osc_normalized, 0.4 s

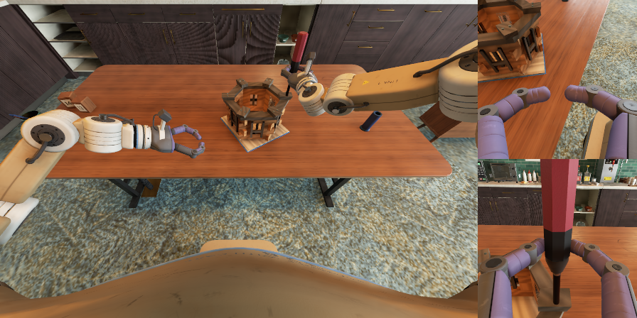R 716 -209 295, 99 0 -11, 0 -100 -2, 23, tips 0 -20 146, 0 19 146. L 422 113 217, 36 -79 -50, -91 -41 0, 15, tips 0 16 130, 0 -15 130. Base. Head 0 55. Camera 93 1 593, 57 0 -82, 0 -100 0

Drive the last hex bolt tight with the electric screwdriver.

[0.004, -0.001, 0.051, 0.000, 0.000, 0.000, 0.87, 0.000, 0.000, 0.000, 0.000, 0.000, 0.000, 0.002, -0.001, -0.001, 0.000, 0.000, 0.000, 0.77, 0.000, 0.000, 0.000, 0.000, 0.000, 0.000, 0.000, 0.000, 0.000, 0.000, 0.000]
